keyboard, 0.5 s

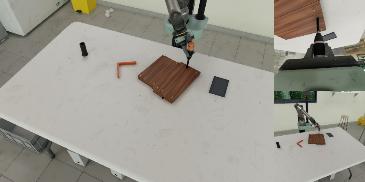R 302 931 1058, 39 74 -55, 82 0 57, 36. Base. Camera 1849, -2 77 63, 100 3 0

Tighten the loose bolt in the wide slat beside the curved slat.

> r28 s1 x10
